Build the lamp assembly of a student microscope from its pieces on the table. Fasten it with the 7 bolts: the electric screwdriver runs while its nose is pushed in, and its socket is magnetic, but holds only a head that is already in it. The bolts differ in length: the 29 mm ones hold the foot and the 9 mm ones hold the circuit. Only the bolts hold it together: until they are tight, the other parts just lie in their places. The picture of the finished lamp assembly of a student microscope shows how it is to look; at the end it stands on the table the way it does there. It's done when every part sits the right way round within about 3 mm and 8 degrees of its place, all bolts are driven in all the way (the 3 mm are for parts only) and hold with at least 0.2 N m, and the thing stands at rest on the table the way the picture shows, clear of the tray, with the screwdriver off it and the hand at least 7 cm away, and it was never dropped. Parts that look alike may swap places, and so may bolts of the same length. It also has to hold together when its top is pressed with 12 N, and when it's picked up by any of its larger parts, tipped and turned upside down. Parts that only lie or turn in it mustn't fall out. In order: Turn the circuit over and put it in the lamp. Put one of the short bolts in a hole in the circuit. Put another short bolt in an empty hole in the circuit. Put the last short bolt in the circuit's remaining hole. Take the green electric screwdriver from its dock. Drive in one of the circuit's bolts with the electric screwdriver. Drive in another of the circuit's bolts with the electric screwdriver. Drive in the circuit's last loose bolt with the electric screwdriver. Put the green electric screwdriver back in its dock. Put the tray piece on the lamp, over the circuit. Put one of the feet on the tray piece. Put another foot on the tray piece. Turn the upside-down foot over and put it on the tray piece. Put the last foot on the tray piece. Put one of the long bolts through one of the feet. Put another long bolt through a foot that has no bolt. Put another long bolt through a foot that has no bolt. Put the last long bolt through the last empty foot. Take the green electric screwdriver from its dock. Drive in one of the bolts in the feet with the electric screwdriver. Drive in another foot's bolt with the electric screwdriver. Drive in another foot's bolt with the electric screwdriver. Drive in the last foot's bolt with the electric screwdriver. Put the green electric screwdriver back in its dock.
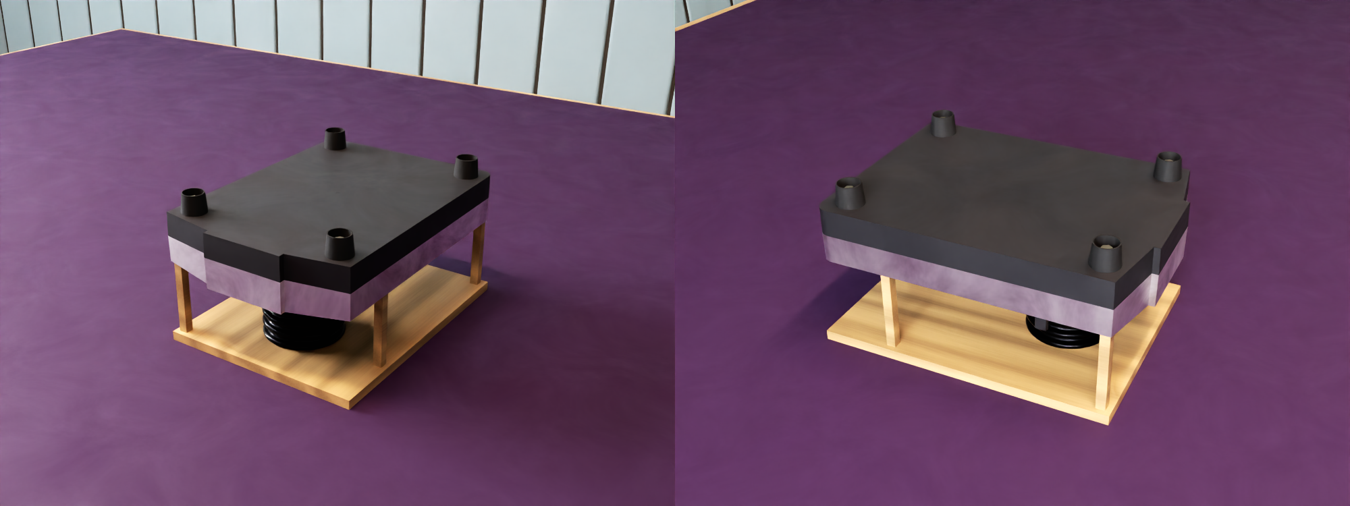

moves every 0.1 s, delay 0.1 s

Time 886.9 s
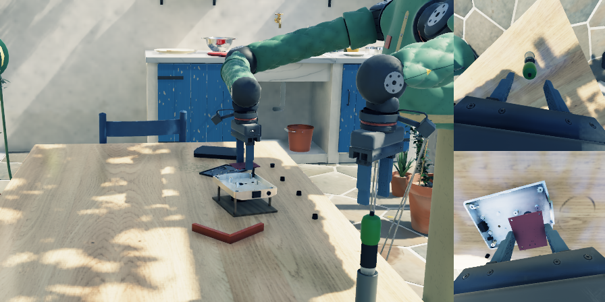C514 R514624705501600500464501593058e514559832 L568591531500600500432500427059e682504578

R501505502
R501504501
R501503501
R501502501
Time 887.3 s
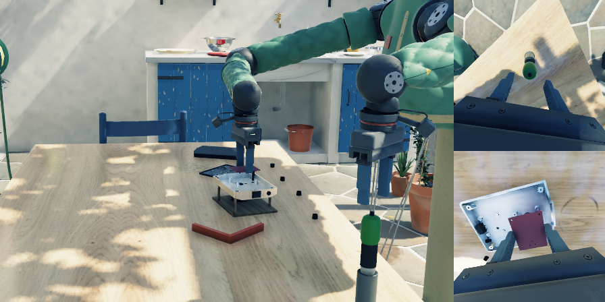C514 R514626705500600499464501593058e515561833 L568591531500600500432500427059e682504578

R501502501
R501502501
hold
R500500501
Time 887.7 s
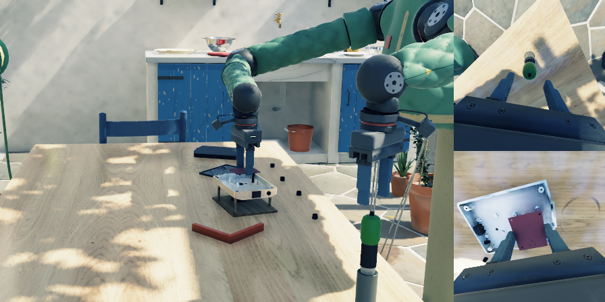C514 R514628705500600499464501593058e515561833 L568591531500600500432500427059e682504578

hold
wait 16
R501499502
R501500501
R501501501
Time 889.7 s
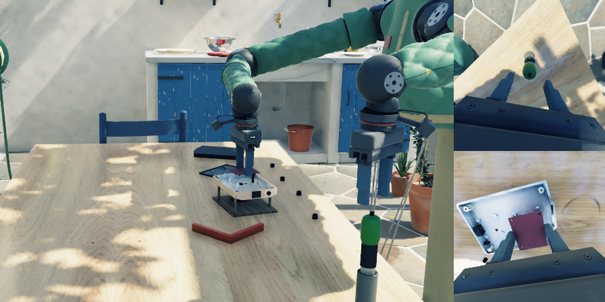C514 R514628705500600499464501593058e515562833 L568591531500600500432500427059e682504578

R501503501
R501504501
R501505501
R501505501
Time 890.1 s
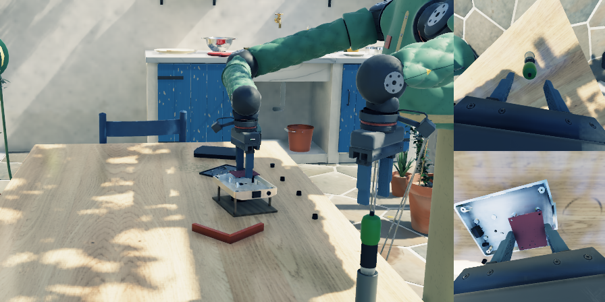C514 R514630705500600499464501593058e515563832 L568591531500600500432500427059e682504578

R500505501
R500504502
R501502502
R501501501
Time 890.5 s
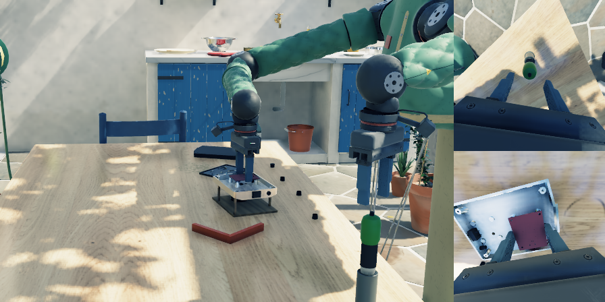C514 R514633705500600499464501593058e516564832 L568591531500600500432500427059e682504578

hold
R501500501
hold
hold
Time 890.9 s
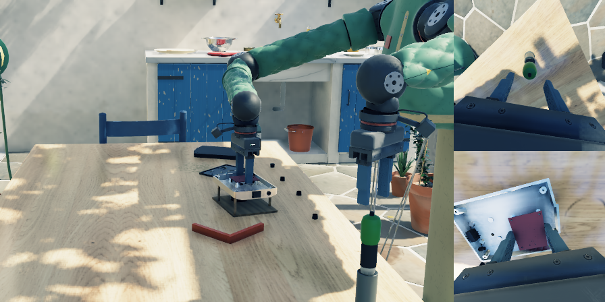C514 R514633705500600499464501593058e516565832 L568591531500600500432500427059e682504578

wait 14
R500499501500500500514
R500499501500500500510
hold
R501498501
hold
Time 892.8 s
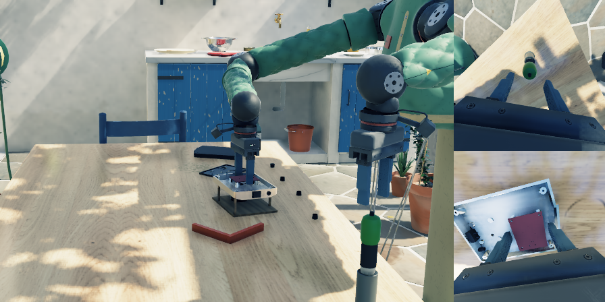C514 R514634705500600499464501593069e516565832 L568591531500600500432500427059e682504578

hold
hold
R501497501
R501495501
R501489501
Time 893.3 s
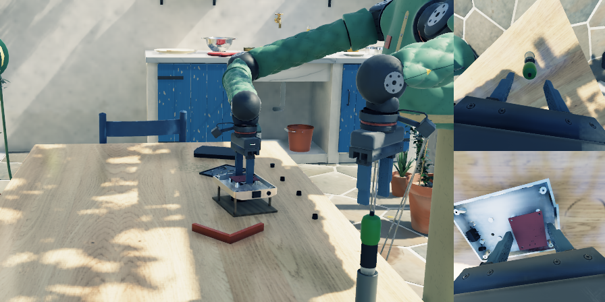C514 R514633705500600499464501593068e516565832 L568591531500600500432500427059e682504578

R501484502e497491494
R501481502
R501481501
R501484501
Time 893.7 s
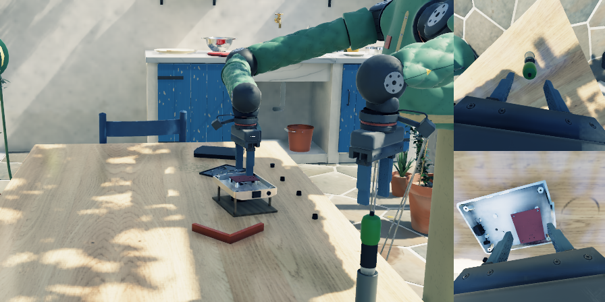C514 R514627706500600499464501593068e515561833 L568591531500600500432500427059e682504578

R500488501
hold
R501497501
hold
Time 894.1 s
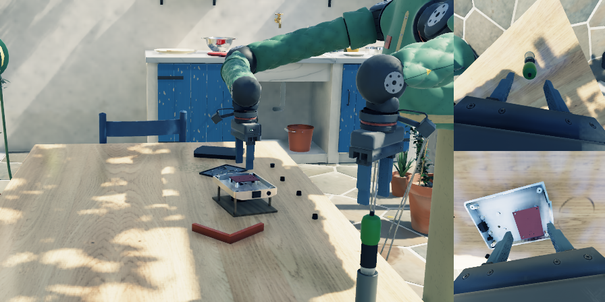C514 R514623706500600499464501593068e514559833 L568591531500600500432500427059e682504578

hold
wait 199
R499498506
R497498512
R494498521500499500500
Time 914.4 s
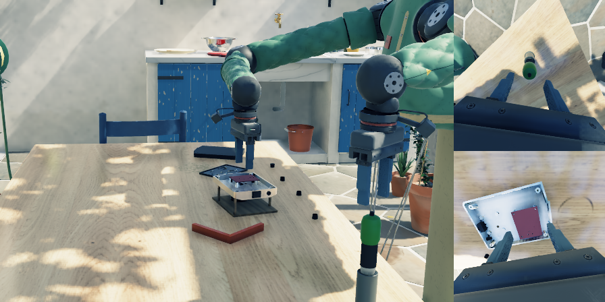C514 R513623707500600499464501593068e514559834 L568591531500600500432500427059e682504578

R491498531500498500460
R487498540500498500460e501495531
R486500544500498500460
R485502546500498500460
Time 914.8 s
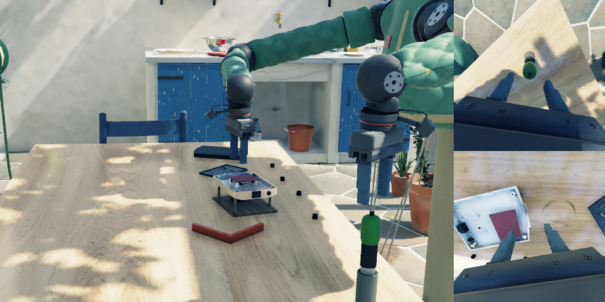C514 R509622721500600499461501592047e515558846 L568591531500600500432500427059e682504578

R486504547500498500475
R486504546500498500500e506497536
R486506547500498500500
R486507545500498500500
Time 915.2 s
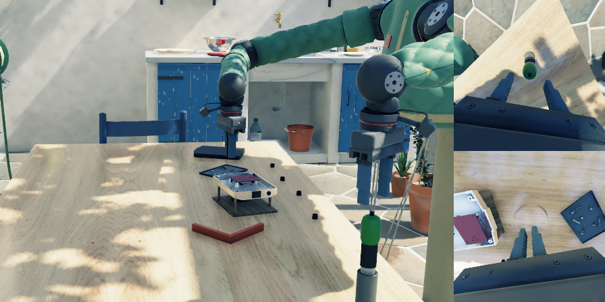C514 R503625742500600499458501591011e518556865 L568591531500600500432500427059e682504578

R486509545501497500500e509498532
R486509545
R486509543500498500500
R488511540500498500500
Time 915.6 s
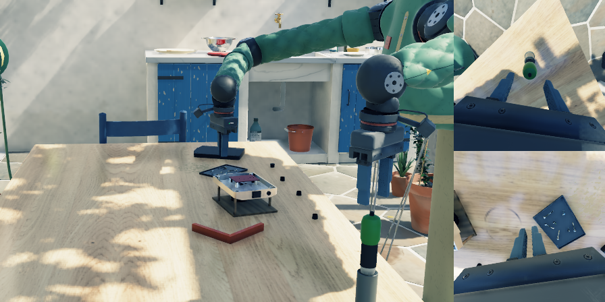C514 R497629761500600499455500589011e524555882 L568591531500600500432500427059e682505578

R488512540500498500500e511499524
R490512536 L501498501
R491512531500499500500
R494509521
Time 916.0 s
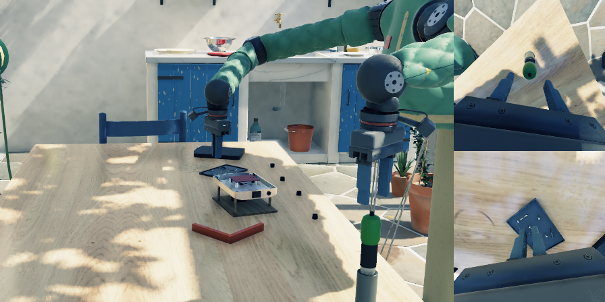C514 R492635778500600499453501588011e530554896 L568591531500600500432500427059e682505578

R496505514500499501500
R498502508
R500500503
hold
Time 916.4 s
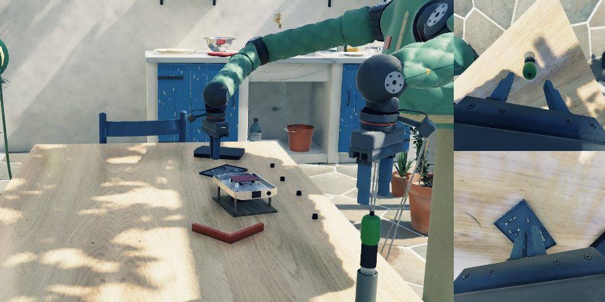C514 R490638783499600499452500588011e533555900 L568591531500600500432500427059e682505578

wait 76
R501500501
R501502501500501500500
R501506500
R501510500500502500500
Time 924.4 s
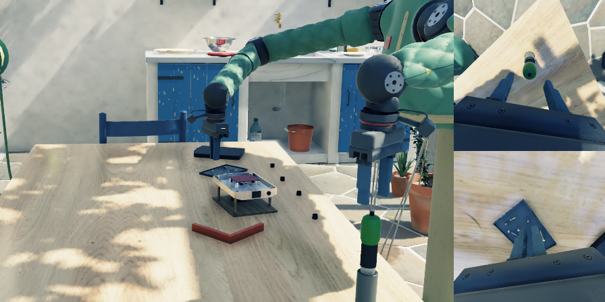C514 R490638783499600499452500588011e533555900 L568591531500600500432500427059e682505578

R502513500e497506491
R502514500500502499500
R501513500
R501511500500501500500
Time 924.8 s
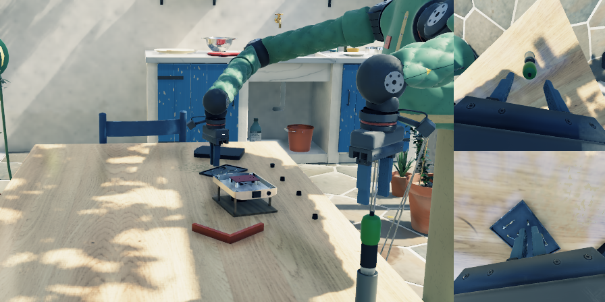C514 R491644783500600500455500589011e533558898 L568591531500600500432500427059e682505578

R501508500
R501504501
R500502501
R500501501
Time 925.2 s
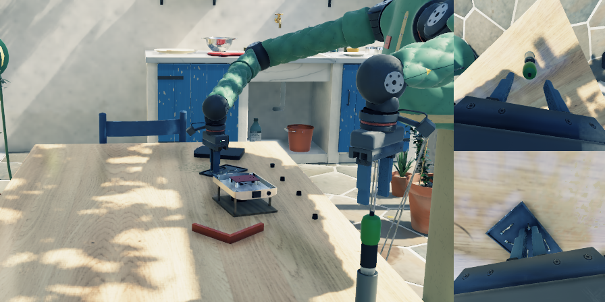C514 R491648782500600500456500590011e533560897 L568591531500600500432500427059e682505578

hold
hold
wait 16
R501499501500500500489
hold
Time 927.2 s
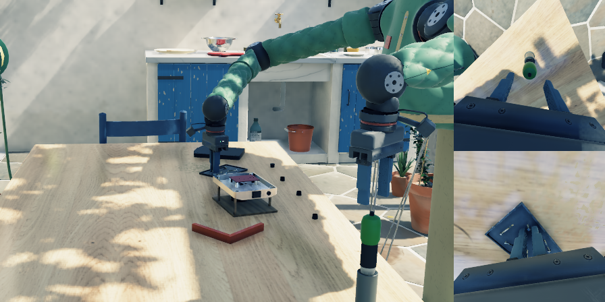C514 R491649782500600500455500590011e533560897 L568591531500600500432500427059e682505578

hold
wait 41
R501497501
R501494501
R501490501
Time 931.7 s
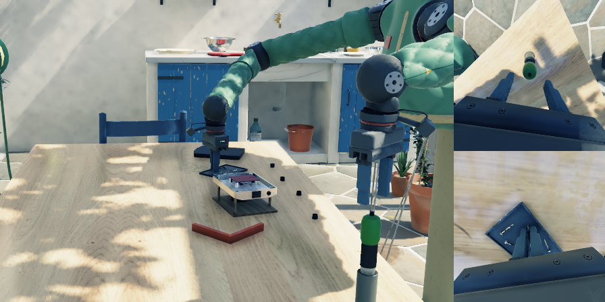C514 R491648782500600500455500590006e533560897 L568591531500600500432500427059e682505578

R501487499500501500500
R502484496500502498500
R504482490499502495500
R506481482499504491500e489497480
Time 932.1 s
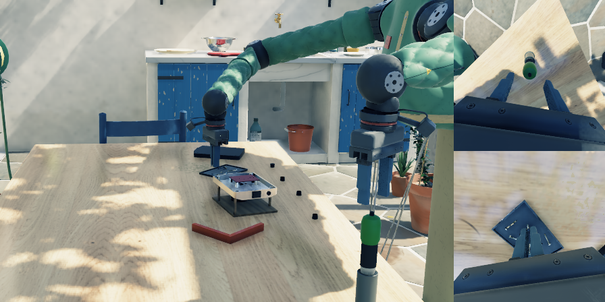C514 R491643781502600500457501590006e532559897 L568591531500600500432500427059e682505578

R509480475499506488500
R510480469499507486500
R511482467499507484500
R511483466499508484500
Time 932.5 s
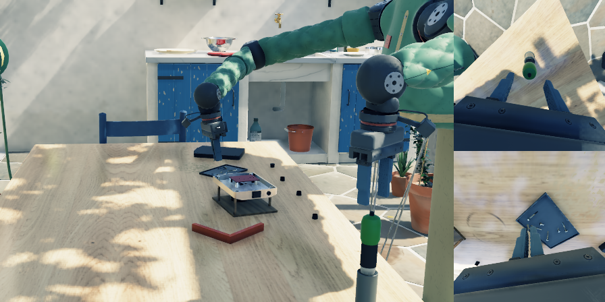C514 R494635769521598497467510594006e528558889 L568591531500600500432500427059e682504578

R511485466499508484500e489508465
R510487466499507484500
R510488466500507484500
R511490467501507485500
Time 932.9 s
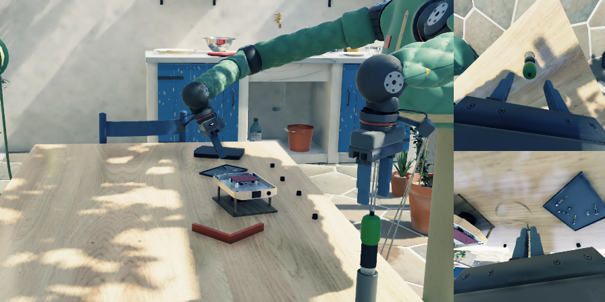C514 R498629753544589491481518597006e523561876 L568591531500600500432500427059e682504578

R511490466501507484500
R510491466501506484500e494512458
R510492465501506484500
R510493466502506484500
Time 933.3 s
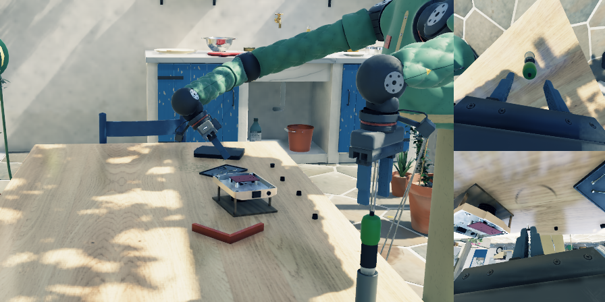C514 R502625737563576487496520598006e520567861 L568591531500600500432500427059e682504578

R510494467502506484500
R509494466503505484500
R509497467503505484500
R510498465503504483500e504514451
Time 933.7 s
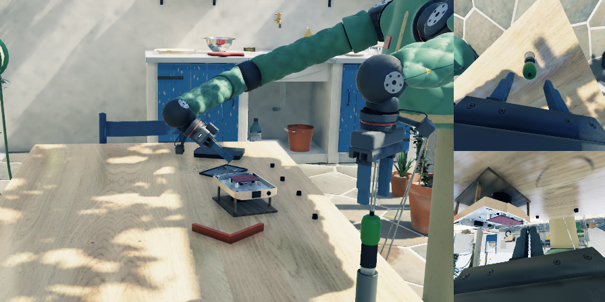C514 R505623721579559484509515598006e520573845 L568591531500600500432500427059e682504578

R509499467504504484500
R509501467504504484500
R508503469503503484500
R508504471503503486500
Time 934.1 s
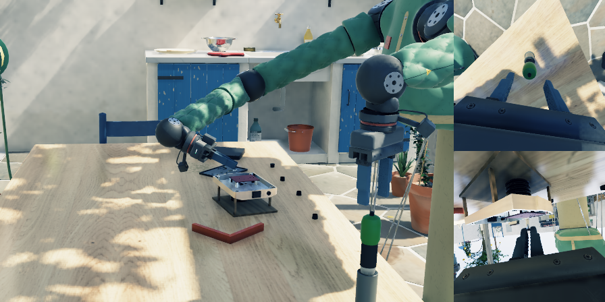C514 R508624706591538481518507598006e522579827 L568591531500600500432500427059e683504578

R507504477503503489500
R504502486502502493500
R503501492501501496500
hold
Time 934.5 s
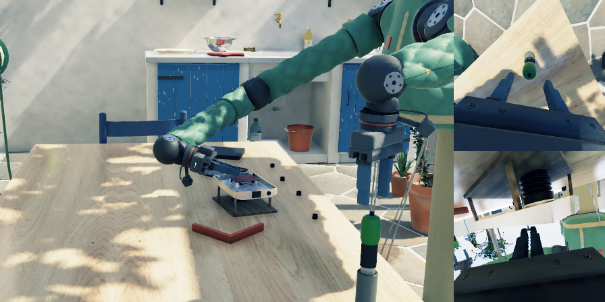C514 R510626697595524479521501598006e526585813 L568591531500600500432500427059e683504578

hold
hold
hold
hold
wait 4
